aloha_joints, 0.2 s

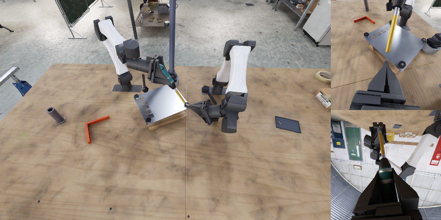R joints 40 -25 130 -6 53 -22, 283 8 263, 20 97 -13, -95 16 -27, 33. L joints 6 20 102 75 32 62, 332 106 157, -24 -83 -50, -93 34 -13, 0. Camera 806 51 719, -62 -8 -78, -8 100 -4
[0.102, 0.342, 1.783, 1.312, 0.552, 1.081, 0.00, 0.703, -0.441, 2.271, -0.098, 0.917, -0.379, 0.44]

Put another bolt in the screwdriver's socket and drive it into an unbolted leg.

[0.102, 0.342, 1.783, 1.312, 0.552, 1.081, 0.00, 0.703, -0.441, 2.271, -0.098, 0.917, -0.379, 0.31]
